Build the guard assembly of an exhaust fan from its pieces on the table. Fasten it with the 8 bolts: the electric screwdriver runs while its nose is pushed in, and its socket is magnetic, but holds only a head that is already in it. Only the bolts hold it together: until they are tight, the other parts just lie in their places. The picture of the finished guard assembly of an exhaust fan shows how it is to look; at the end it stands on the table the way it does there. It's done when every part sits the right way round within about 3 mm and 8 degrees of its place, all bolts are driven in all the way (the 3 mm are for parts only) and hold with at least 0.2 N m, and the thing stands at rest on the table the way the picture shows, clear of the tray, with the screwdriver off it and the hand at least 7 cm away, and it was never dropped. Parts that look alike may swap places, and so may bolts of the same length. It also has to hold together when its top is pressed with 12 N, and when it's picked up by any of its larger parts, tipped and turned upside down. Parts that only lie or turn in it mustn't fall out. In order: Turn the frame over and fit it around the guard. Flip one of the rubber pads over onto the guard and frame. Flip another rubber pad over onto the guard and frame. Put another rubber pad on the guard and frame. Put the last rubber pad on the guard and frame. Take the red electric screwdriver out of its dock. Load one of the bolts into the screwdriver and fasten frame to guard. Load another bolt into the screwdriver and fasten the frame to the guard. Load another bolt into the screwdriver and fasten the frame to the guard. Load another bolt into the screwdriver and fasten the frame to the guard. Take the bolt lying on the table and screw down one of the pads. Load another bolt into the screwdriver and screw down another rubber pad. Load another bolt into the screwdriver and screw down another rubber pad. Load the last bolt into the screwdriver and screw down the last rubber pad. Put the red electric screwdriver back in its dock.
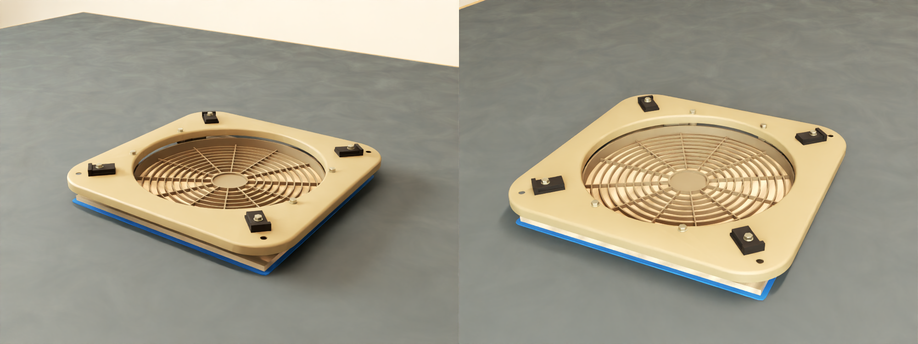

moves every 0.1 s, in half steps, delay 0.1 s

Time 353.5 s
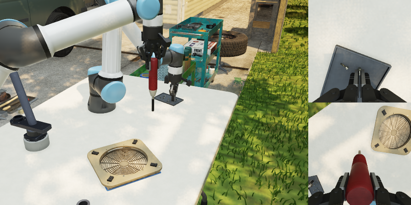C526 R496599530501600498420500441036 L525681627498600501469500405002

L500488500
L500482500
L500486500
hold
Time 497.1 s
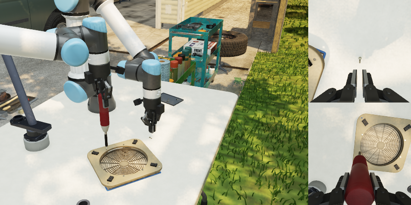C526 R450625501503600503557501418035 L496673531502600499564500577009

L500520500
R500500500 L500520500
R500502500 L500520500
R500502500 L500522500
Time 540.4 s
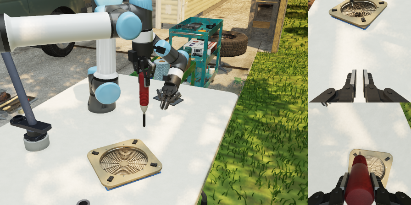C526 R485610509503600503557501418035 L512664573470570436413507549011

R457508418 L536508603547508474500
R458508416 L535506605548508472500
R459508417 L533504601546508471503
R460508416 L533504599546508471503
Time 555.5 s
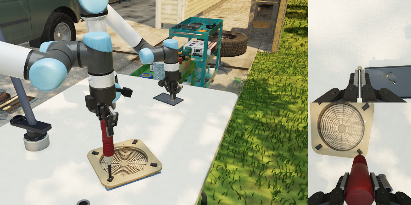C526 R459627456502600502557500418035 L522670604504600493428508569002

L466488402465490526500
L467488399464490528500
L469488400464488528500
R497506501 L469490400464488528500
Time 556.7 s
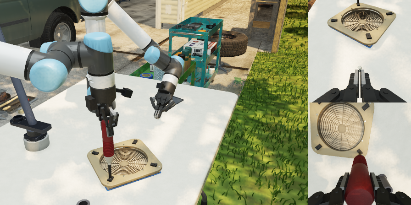C526 R459628456502600502557500418035 L500662541466558426410502543002

L483492456481494512500
R498506499 L490496474489496507500
L496498486
hold
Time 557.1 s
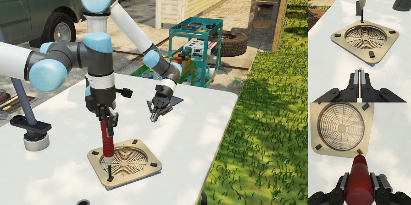C526 R459628456503600502557500418035 L497661534465549420408500540002

R500506500
hold
hold
hold
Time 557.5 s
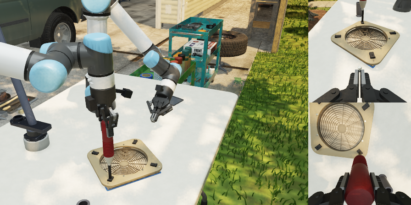C526 R459628456502600502557501418035 L498661534465549420408500540002

R500506500
hold
hold
hold
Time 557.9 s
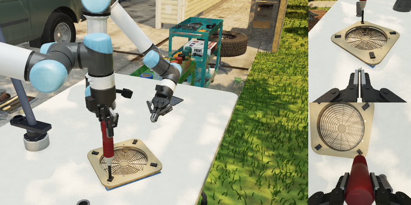C526 R459628456502600502557501418035 L498661534465549420408500540002

hold
R498506499
hold
hold
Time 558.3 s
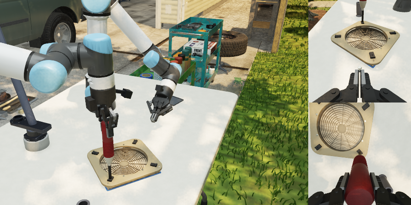C526 R459628456503600502557501418035 L498661534465549420408500540002

hold
R500506500
hold
hold
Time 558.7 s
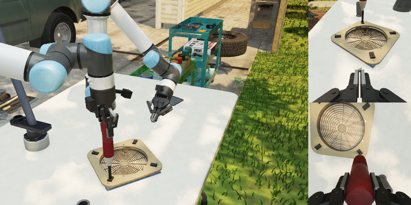C526 R459629456502600502557501418035 L498661534465549420408500540002

hold
hold
hold
R500506500
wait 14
R500498500
R500488500
R500478500
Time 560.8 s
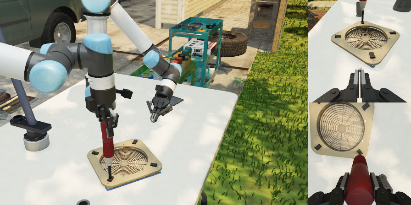C526 R459628456502600502557501418035 L498661534465549420408500540002

R502466501
R507458511500508500500
R515456527500516500500
R528462552500530500500
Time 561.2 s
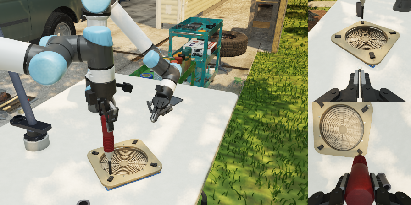C526 R461621458503600502553500415035 L498661534465549420408500540002

R540470575499544502500
R546474590499552502500 L500500500499500502500
R547474591500554500500
R547474588503554499500
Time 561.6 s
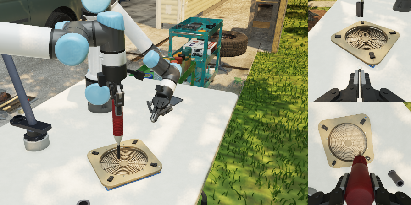C526 R469614475502600500522499402035 L497661534465549420408500540002

R545476587503554499500
R542478588501554498500
R541478590500554500500
R543476591501554498500
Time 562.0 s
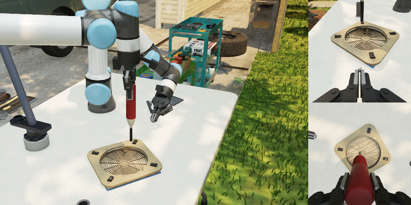C526 R479610494502600499480499402035 L498661534465549420408500540002

R545476592501554498500
R546474593499552497500
R547474591499552497500
R542476584501550498500
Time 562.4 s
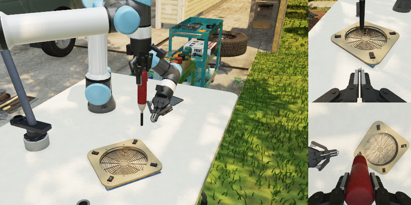C526 R489604515503600497443499418035 L498661534465549420408500540002

R538482572501544498500
R528496552501532498500
R516512532501520498500
R508518514
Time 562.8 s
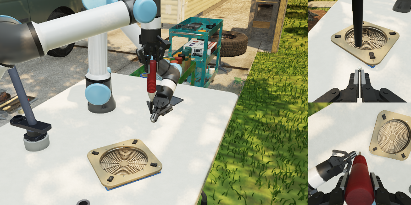C526 R496602529503600496421500438035 L498661534465549420408500540002

R504520505501502498500
R502510501
R500502500
R500498500500500500500
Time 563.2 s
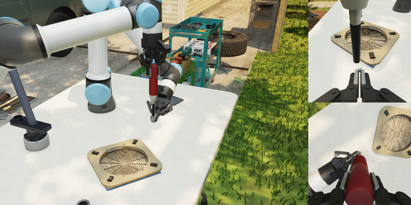C526 R497606530504600497420501440035 L498661534465548420408500540002

hold
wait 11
R499500502
R498506503
R495508504
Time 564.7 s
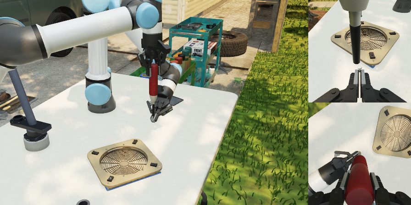C526 R497607531504600497420501440035 L498661534465548420408500540002

R495508504
R496504502
R500502500
R500500500
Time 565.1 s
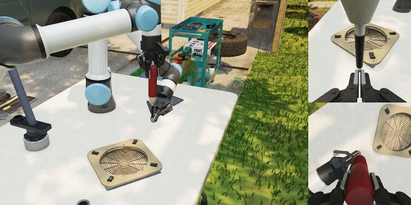C526 R496609531504600497420501440035 L498661534465548420408500540002

R500502500
R499502502
R498502503
R497500501
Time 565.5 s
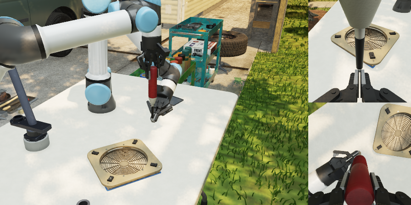C526 R496609531504600497420501440035 L498661534465548420408500540002

R498500496
R500498496
R505498496
R504500500499496502500
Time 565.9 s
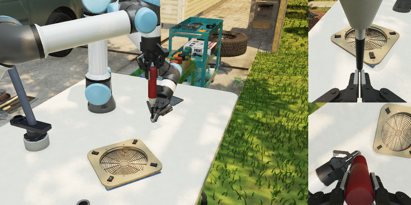C526 R496610531504600497420501440035 L497661534465549420408500540002

R504500505498490499500
R499500506498478499500
R498500503500466500500
R497498501501456498500
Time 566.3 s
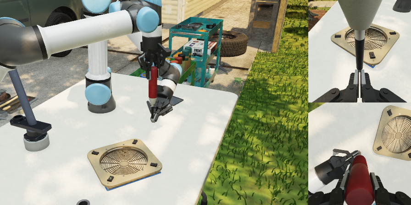C526 R496610532503600497428500431035 L498661534465549420408500540002

R498500499502452501500
R501500498502450501500
R503500499502450501500
R502498501500450500500
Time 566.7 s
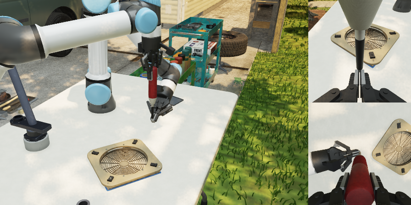C526 R496610531504600498458500409035 L497661534465549420408500540002

R500498500500452500500
R500498500500452500500
R500498500500450500500
R498498499500450500500
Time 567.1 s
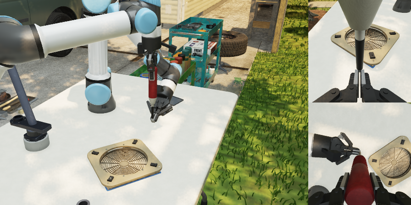C526 R496610532504600500495500400035 L498661534465549420408500540002

R498498499500452500500
R501498498500454500500
R501500498500454500500
R500500500500460500500
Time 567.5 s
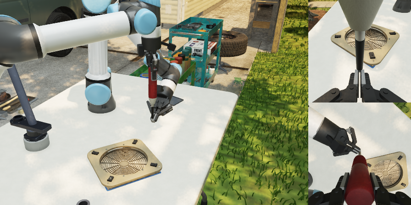C526 R496610531504600501532500405035 L498661534465548420408500540002

R500500500500464500500
R500498500500472500500
R500498500500480500500
hold
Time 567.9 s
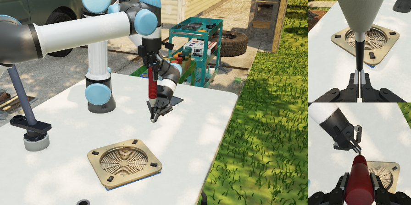C526 R496610531503600502554500416035 L498661534465548420408500540002

hold
R500498500500500500500
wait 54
L500500500500500500514
L500500500500500500506
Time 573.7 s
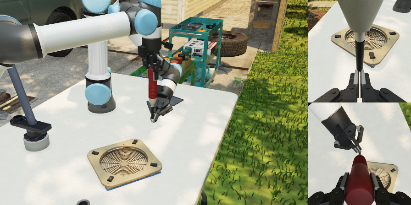C526 R496610531503600502556500417035 L498661534465549420408500540005

hold
hold
hold
hold
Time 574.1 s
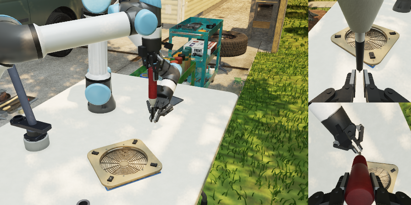C526 R496610531503600502556500417035 L498661534465549420408500540012

L502498505
L504492514
R500492500 L509488526498502495500
R498482499 L514488540496506486500
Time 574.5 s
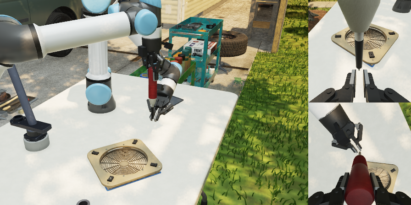C526 R496610531503600502556500417035 L499660537466549420408502540012

R487480490 L515492550497514473500
R467486477 L517498560494522458500
R445498464 L516504564491528447503
R425508453 L514508568493530443503
